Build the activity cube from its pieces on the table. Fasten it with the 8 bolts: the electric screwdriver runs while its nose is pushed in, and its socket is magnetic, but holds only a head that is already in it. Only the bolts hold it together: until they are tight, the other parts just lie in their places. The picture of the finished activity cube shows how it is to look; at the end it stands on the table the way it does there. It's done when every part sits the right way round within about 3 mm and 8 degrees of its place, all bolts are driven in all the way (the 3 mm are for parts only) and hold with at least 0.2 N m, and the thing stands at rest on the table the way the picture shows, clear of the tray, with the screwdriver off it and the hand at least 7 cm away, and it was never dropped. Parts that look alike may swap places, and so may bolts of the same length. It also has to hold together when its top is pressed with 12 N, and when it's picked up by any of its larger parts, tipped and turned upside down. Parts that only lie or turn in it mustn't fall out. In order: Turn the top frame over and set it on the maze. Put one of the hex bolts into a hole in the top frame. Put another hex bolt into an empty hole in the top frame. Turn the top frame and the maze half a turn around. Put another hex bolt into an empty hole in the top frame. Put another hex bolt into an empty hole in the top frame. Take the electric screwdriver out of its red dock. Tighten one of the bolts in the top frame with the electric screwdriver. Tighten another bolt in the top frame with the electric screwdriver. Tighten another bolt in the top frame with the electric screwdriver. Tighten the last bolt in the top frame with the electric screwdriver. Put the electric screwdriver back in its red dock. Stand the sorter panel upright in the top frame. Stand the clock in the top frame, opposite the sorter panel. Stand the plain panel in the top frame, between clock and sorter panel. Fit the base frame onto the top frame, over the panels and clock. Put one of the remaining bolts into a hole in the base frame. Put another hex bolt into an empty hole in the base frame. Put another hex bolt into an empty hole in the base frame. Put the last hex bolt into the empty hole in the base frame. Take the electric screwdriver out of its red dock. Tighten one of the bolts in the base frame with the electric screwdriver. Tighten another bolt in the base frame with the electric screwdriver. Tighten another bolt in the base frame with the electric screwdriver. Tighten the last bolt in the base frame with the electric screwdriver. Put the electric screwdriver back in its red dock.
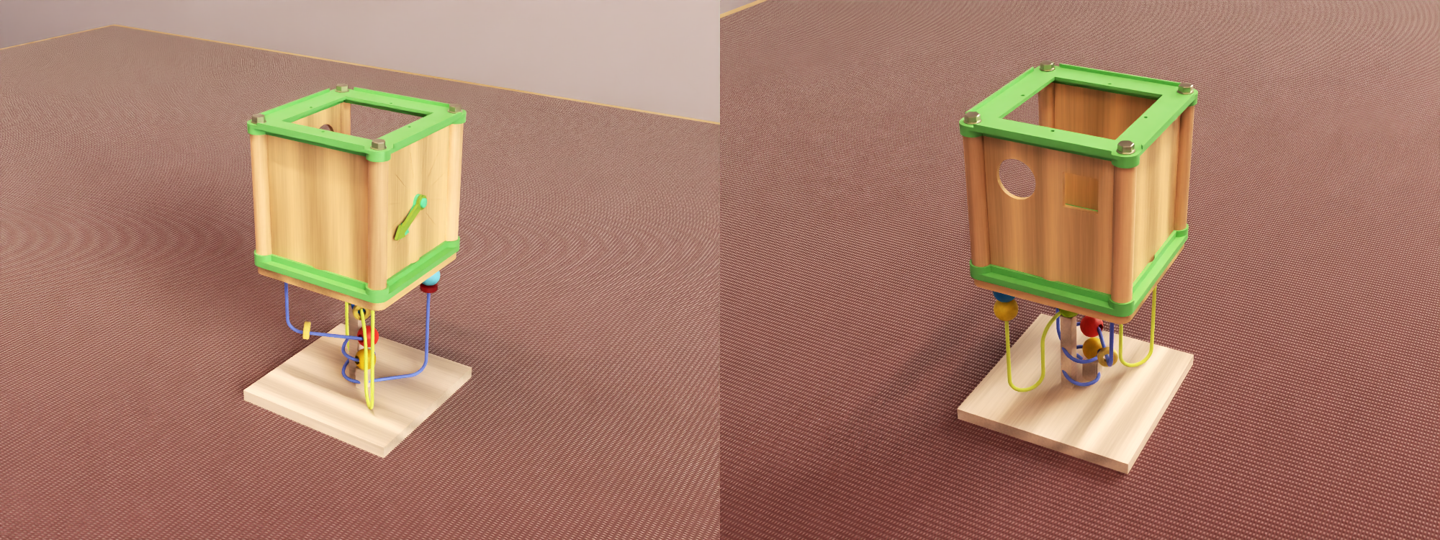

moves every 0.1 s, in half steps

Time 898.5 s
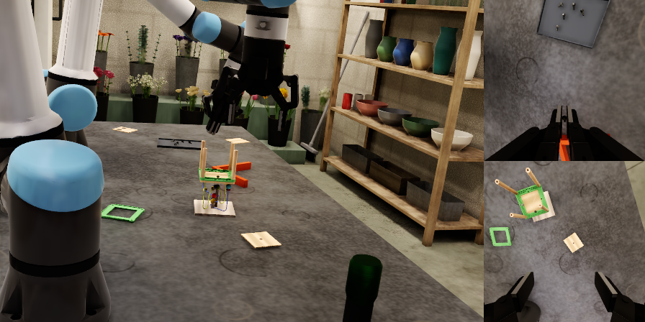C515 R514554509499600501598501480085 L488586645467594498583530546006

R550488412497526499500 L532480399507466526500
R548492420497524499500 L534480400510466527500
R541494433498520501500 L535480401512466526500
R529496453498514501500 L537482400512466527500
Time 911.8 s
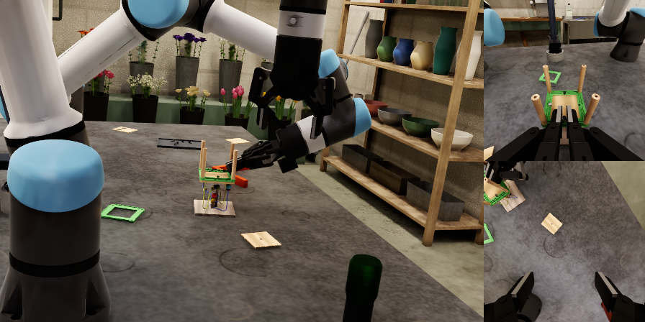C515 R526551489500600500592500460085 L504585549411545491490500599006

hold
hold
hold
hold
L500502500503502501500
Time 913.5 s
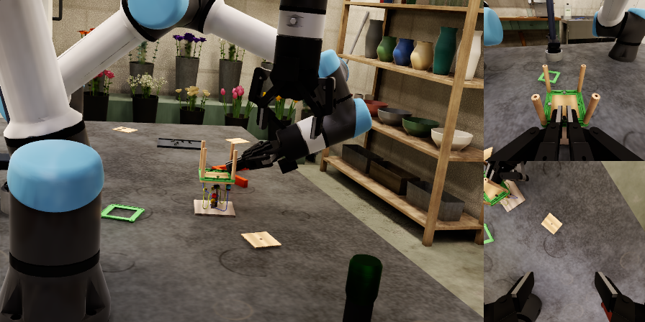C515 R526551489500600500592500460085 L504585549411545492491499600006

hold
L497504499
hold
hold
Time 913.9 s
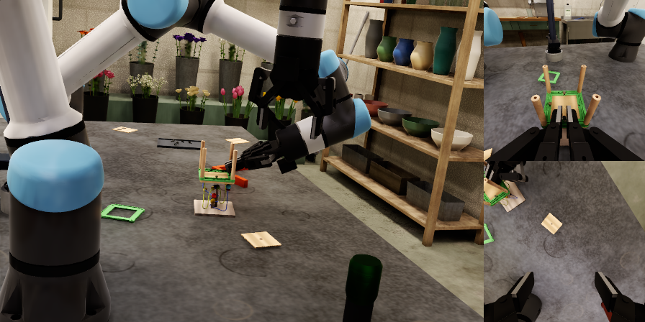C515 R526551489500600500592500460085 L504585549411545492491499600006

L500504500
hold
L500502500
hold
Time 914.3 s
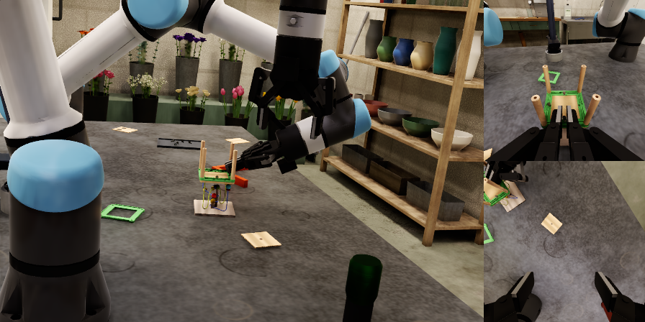C515 R526551489500600500592500460085 L504585549411545492491499600006

hold
hold
hold
hold
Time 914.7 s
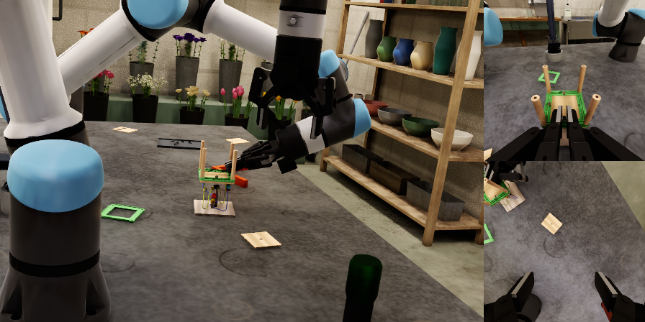C515 R526551489500600500592500460085 L504585549411545492491499600006

hold
hold
hold
hold
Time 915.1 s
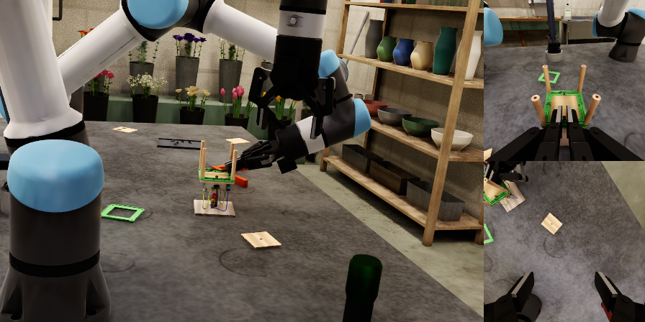C515 R526551489500600500592500460085 L504585549411545492491499600006

hold
hold
hold
hold
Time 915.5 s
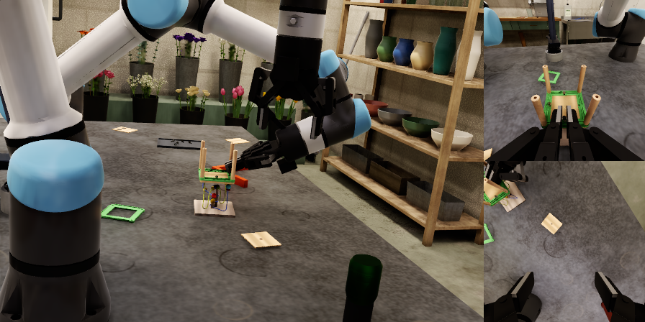C515 R526551489500600500592500460085 L504585549411545492491499600006

hold
hold
hold
hold
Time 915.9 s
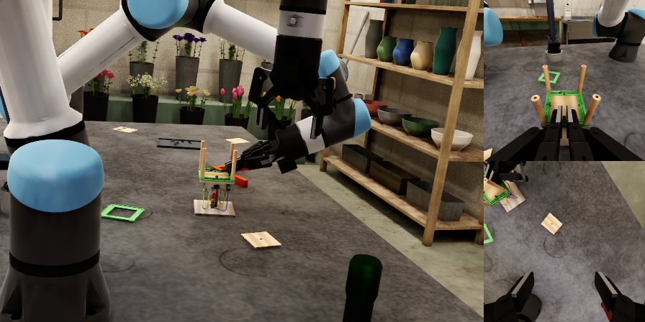C515 R526551489500600500592500460085 L504585549411545492491499600006

hold
hold
hold
hold
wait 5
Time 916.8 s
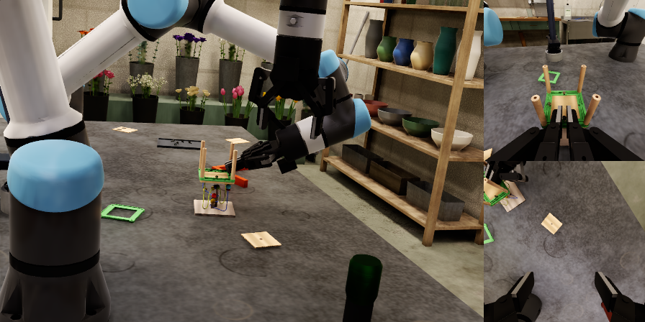C515 R526551489500600500592500460085 L504585549411545492491499600006

hold
hold
hold
hold
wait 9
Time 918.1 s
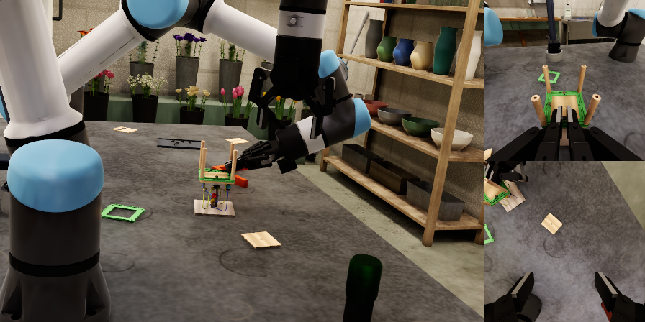C515 R526551489500600500592500460085 L504585549411545492491499600006

hold
hold
hold
hold
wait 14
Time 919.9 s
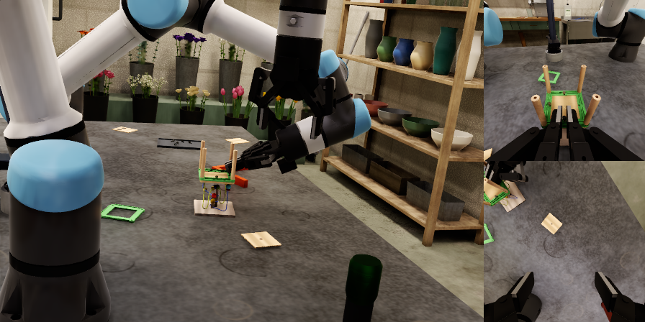C515 R526551489500600500592500460085 L504585549411545492491499600006

hold
hold
hold
hold
hold
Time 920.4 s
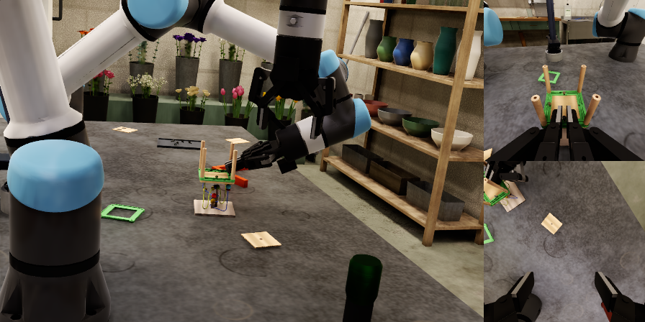C515 R526551489500600500592500460085 L504585549411545492491499600006

hold
hold
hold
hold
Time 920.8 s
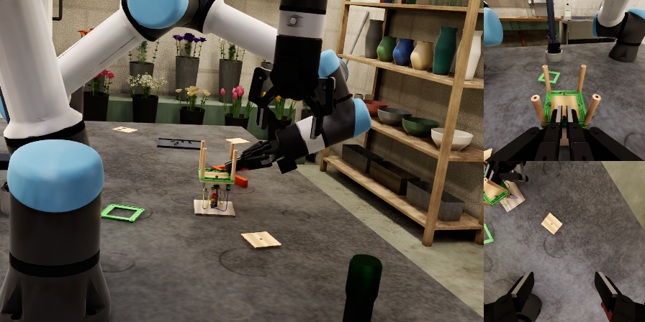C515 R526551489500600500592500460085 L504585549411545492491499600006

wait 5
L503502501
L503500501
L503498501
L500498500
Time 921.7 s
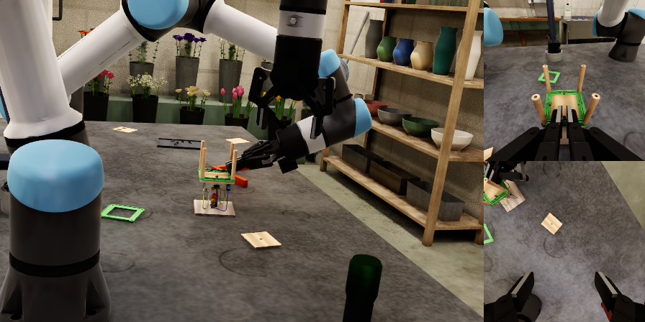C515 R526551489500600500592500460085 L504585549411545492491499600006

hold
hold
hold
hold
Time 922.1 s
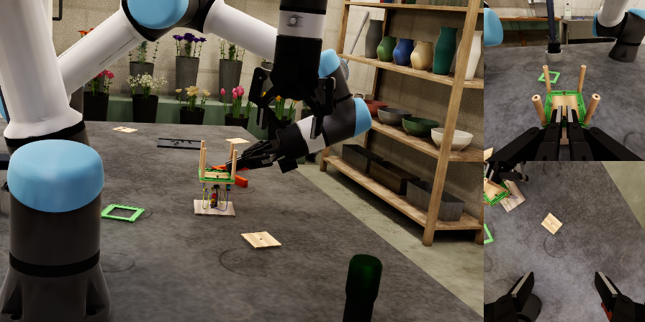C515 R526551489500600500592500460085 L504585549411545492491499600006

hold
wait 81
L500500500502502499500
L498498501504506500500
L498498501503508501500
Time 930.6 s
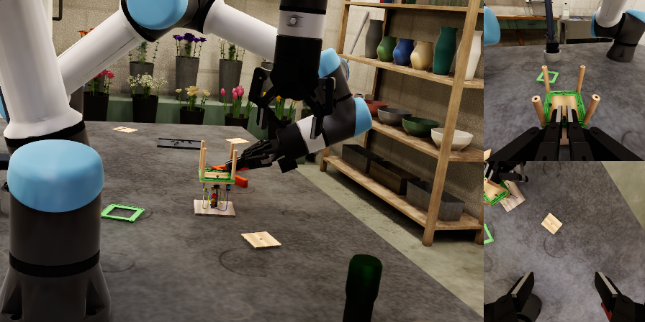C515 R526551489500600500592500460085 L504584549411545496494497600006

hold
hold
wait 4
L500502500
hold
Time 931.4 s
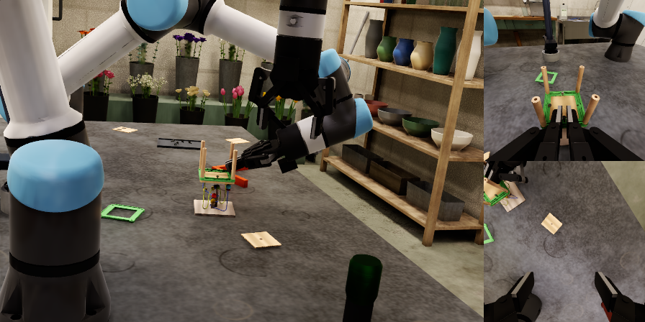C515 R526551489500600500592500460085 L504584549411545497495498600006

L500504500
hold
L500504500
hold
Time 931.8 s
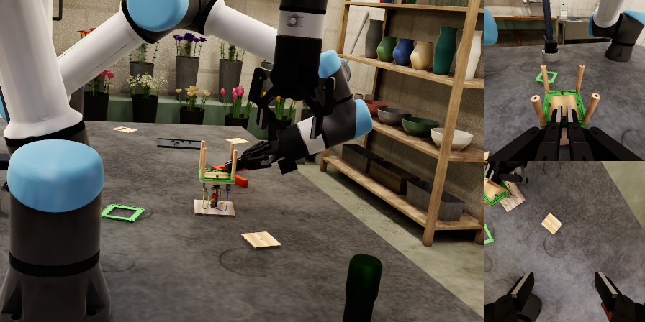C515 R526551489500600500592500460085 L504585549411545497495498600006

L498504501
hold
hold
L497502499
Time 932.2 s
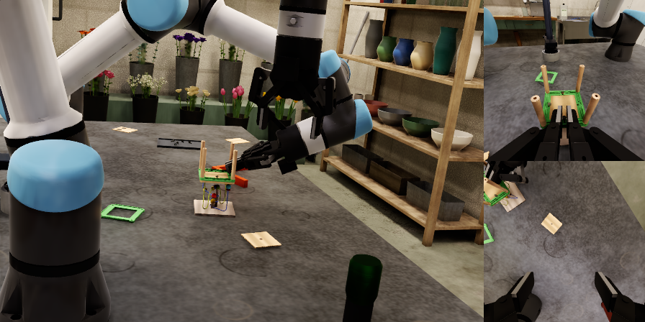C515 R526551489500600500592500460085 L504585549411545496495498600006

hold
L496502500
hold
hold
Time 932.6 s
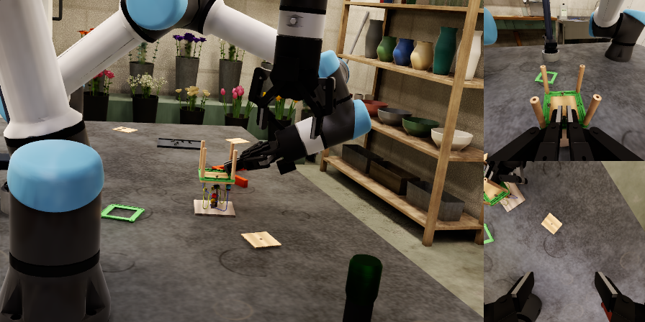C515 R526551489500600500592500460085 L503585549411545497495498600006

hold
L500502500
hold
L500504500
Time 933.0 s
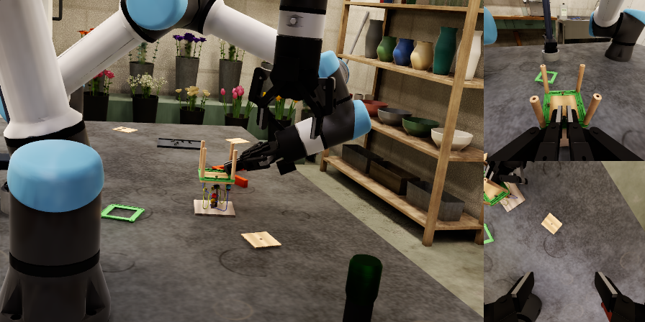C515 R526551489500600500592500460085 L503585549411545497495498600006

hold
L502502499
L502502499
hold
